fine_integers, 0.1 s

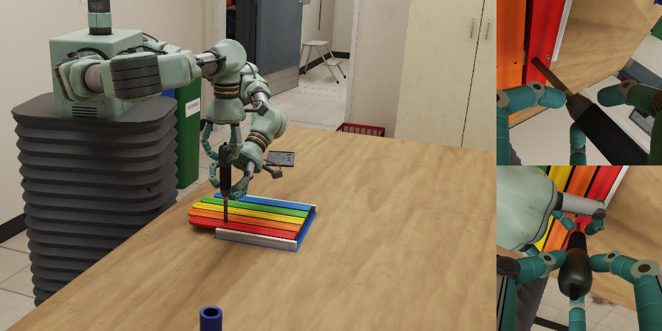R 420 -251 967, 0 0 -100, -27 -96 0, 28, tips 0 -25 144, 15 11 142, -21 9 143. L 421 -249 870, -38 -71 -59, 63 -67 39, 39, tips 0 29 132, 22 -11 131, -25 -16 134. Base. Camera 622 -1565 1421, -10 94 -34, 99 12 2
42028,-25066,96701,31093,-4340,66,2810,0,-2458,14393,1480,1122,14219,-2122,886,14315,42092,-24916,86970,22472,6557,-8312,3921,0,2887,13239,2198,-1110,13102,-2452,-1606,13390,0,0,0

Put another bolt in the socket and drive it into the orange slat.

42016,-25164,96441,31072,-4370,77,1328,-100,-986,13735,164,485,13524,-322,-412,13314,41929,-25221,85307,22481,6559,-8308,8432,0,5337,14582,4294,-2434,14484,-4918,-2839,14631,8,-13,1
